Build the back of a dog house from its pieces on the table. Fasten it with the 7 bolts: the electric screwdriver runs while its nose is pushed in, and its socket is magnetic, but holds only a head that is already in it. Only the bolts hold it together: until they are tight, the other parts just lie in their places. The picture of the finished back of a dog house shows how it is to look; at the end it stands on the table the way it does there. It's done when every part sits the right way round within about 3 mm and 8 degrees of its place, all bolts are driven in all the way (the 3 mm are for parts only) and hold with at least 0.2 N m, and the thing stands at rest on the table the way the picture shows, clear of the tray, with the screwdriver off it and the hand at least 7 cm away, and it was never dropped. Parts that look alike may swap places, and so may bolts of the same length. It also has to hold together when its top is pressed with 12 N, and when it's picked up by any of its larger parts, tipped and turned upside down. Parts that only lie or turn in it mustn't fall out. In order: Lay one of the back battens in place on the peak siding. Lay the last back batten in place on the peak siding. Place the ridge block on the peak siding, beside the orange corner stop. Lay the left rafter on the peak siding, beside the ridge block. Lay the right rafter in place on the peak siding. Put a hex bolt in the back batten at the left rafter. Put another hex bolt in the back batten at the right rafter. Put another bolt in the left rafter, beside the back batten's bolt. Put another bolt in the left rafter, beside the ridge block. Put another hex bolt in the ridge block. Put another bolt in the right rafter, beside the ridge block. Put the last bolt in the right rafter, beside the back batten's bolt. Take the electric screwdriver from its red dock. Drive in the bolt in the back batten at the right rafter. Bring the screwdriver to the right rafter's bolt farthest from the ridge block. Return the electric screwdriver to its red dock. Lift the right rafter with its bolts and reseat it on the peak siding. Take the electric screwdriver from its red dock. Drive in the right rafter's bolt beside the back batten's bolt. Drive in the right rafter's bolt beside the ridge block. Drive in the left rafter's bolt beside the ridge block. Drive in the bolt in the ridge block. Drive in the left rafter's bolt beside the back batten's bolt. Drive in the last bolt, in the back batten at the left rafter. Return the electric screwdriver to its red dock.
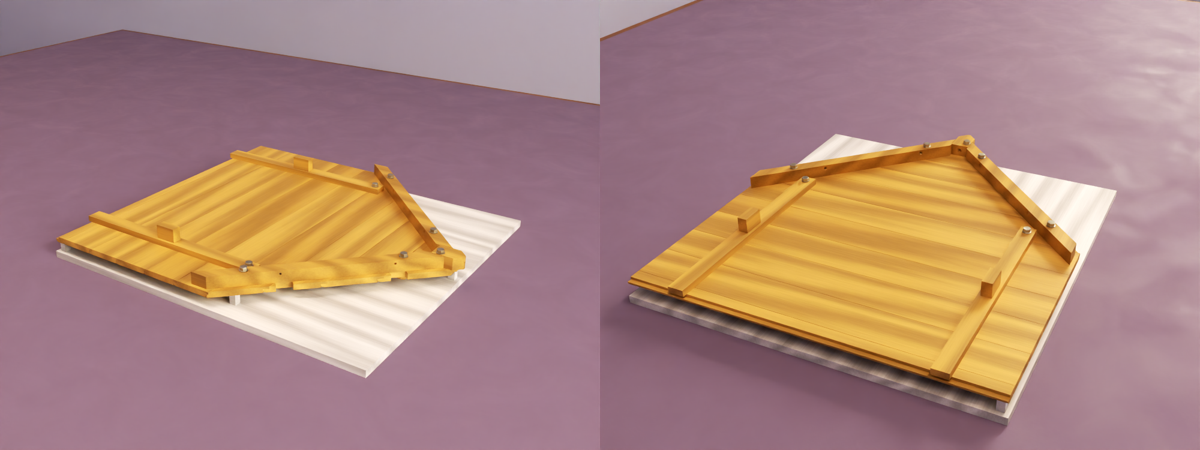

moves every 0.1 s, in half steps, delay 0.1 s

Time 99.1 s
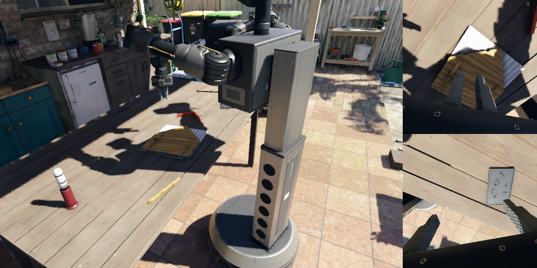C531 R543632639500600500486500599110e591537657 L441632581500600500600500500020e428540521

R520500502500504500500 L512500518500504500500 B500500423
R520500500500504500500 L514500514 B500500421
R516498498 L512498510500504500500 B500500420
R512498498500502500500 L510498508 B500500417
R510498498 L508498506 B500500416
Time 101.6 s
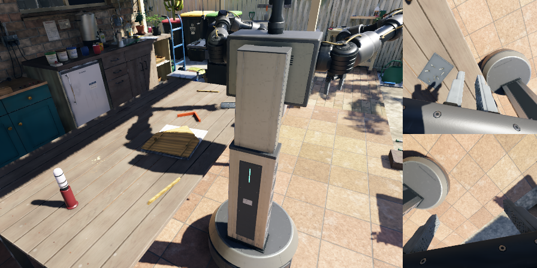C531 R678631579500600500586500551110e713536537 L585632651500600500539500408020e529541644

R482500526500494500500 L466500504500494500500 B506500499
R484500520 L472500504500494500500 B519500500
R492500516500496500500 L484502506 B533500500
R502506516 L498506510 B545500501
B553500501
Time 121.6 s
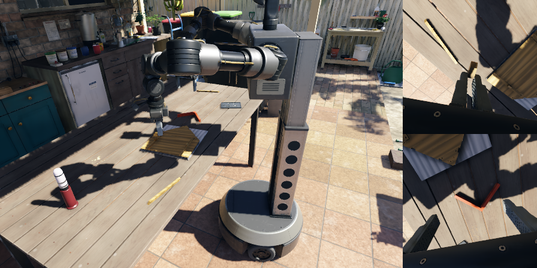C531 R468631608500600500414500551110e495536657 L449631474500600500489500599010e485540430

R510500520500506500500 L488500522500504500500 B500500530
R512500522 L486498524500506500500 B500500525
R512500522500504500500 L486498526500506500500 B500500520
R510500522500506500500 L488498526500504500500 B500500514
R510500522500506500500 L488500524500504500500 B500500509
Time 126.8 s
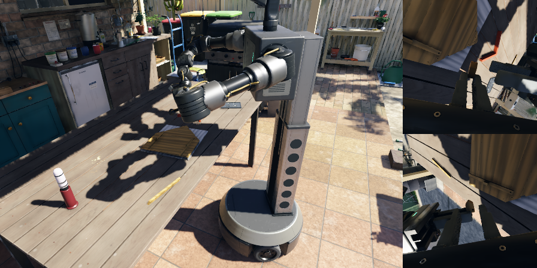C531 R471639549502571429497571571031e484575657 L477645543498571570498430571010e488579434

hold
hold
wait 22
R500502498
R498510488500502500500
R498518478
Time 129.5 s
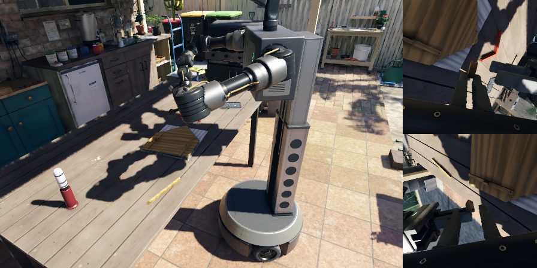C531 R471639549502571429497571571031e484575656 L477645542498571570498430571010e488579434

R498520476500502502500
R498520478500502502500
R500516480
R500512484
R500506490
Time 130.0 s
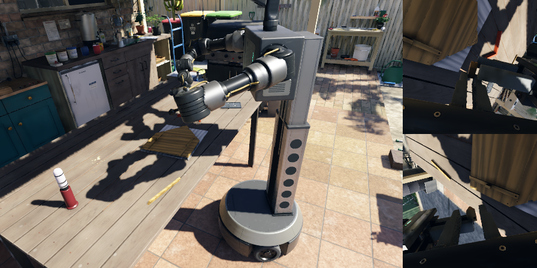C531 R471644543500571429498571571031e482579651 L477645542498571570498430571010e488579434

hold
hold
R500500502498500500469
hold
R500500500500500500500
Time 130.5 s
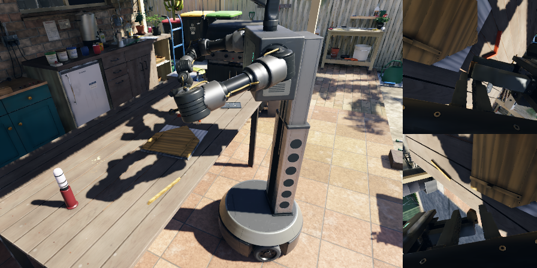C531 R471645542500570429498571570027e482580650 L477645542498571570498430571010e488579434

hold
hold
hold
hold
hold
hold
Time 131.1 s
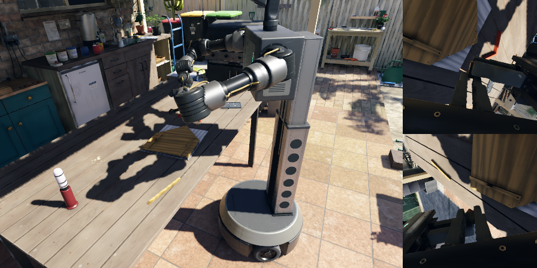C531 R470645542500570429498571570015e482581650 L477645542498571570498430571010e488579434

hold
L500502502500500500516
hold
hold
hold
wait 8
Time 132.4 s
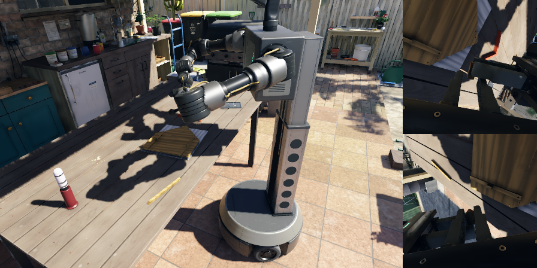C531 R470645542500570429498571570015e482581650 L477645543498571570498430571026e488579434

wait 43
R500498502 L500498498
R500492514502504500500 L500488488
R498488526504512500500 L500478474
R496500534510526498500 L496470452496496500500
R494518536516540498500 L491472434492490500500
R490528538520550496500e494488492 L483490420486484500500e526462454
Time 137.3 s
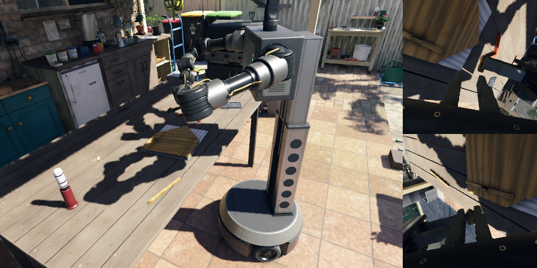C531 R470645547492574433508568573015e483579654 L476641535497572569496431572026e490576429

R490530540522554494500 L477514410480478498500
R488528540522554490500 L473530404476472496500
R488528542520554490500 L473536402474470494500
R492528542520554488500 L471538404472470494500e512478484
R496528542518554486500 L471538404472470492500
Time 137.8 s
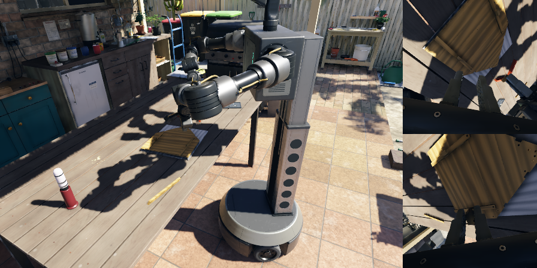C531 R467652558471585457548552571015e480576649 L470646511485584552477446581026e497569419

R496528544518554484500 L473542404472470490500
R498530546516554482500 L477546402474470488500
R498526544514554480500 L475542404476470488500
R498526542512554480500 L475542404476470486500
R498526542510554480500e490496474 L473540406476470486500e492494508
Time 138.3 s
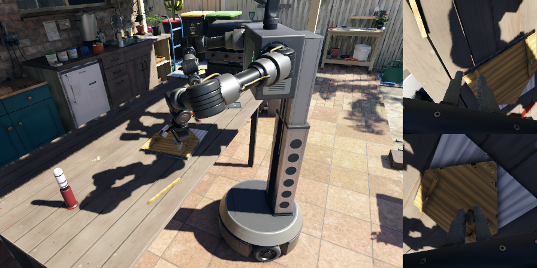C531 R466659569470594484583534544015e476572637 L463657486484595527450469581026e499567416

R500526542508554478500 L471540406476470484500
R502526542504554478500 L475538404478470482500
R502526540502554478500e500490500 L481540406480470482500
R502528538500552478500 L485548418482474484500
R500526534498552478500 L487550436486480488500
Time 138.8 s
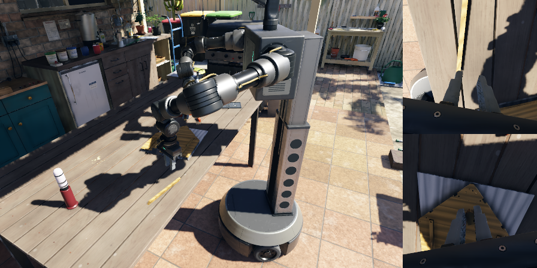C531 R466666580485599500599515499015e475572634 L456668461495600505427493568026e497567419

R502534534496548480500 L492546462492488492500
R500540528496540484500 L498534486
R502542518496526490500e506526510 L500518498
R502536506498512496500 L500506500498500500500
R500518500
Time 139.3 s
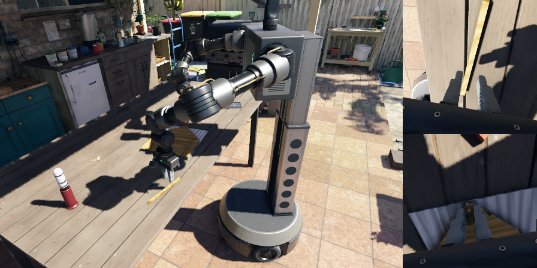C531 R466676587500600500594500465015e477578639 L455677454500600500422500562026e495573422

R500504498
hold
hold
R500500500
hold
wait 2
